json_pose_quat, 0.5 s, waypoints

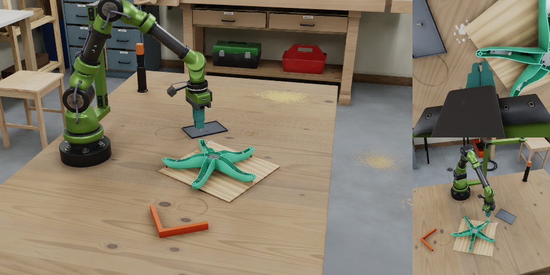R 363 131 100, 2 4 -100, 66 -75 -1, 5. Camera 788 -1380 809, -23 87 -44, 97 25 -1
{"arm": {"position": [0.363, 0.131, 0.100], "rotation": [0.013, -0.936, -0.351, -0.016], "gripper": 0.005}}

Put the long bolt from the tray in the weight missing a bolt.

{"arm": {"position": [0.376, 0.105, 0.076], "rotation": [0.045, -0.961, -0.252, -0.103], "gripper": 0.000}}
